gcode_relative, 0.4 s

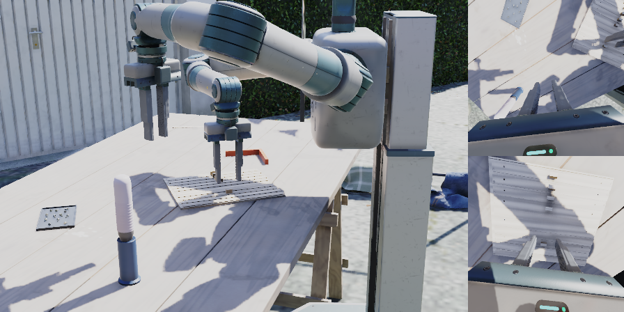R 370 -13 52, 0 0 -100, -93 -36 0, 50. L 506 306 269, 0 -1 -100, -62 -78 0, 32. Base. Camera 212 1625 618, 8 -95 -29, -100 -8 -2

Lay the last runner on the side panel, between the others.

T1 G91 G1 X17.1 Y-87.2 Z4.3 A0.0 B-0.1 C-1.7 S49.8
T2 G91 G1 X0.1 Y-0.4 Z0.1
